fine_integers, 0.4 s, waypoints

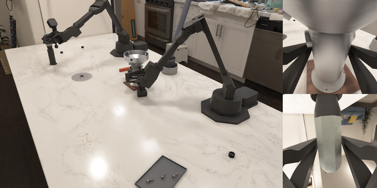R 580 -540 168, 32 -92 -24, 94 33 0, 40. L 262 36 84, -32 -94 -13, -95 32 -1, 61. Camera 831 974 565, -47 -73 -49, -84 54 0
58022,-53979,16841,10973,15484,-8618,4025,26184,3550,8386,10387,-14590,9193,6120

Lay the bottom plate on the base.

57821,-53795,16872,10981,15494,-8725,5593,26178,3552,8387,10388,-14592,9187,5725
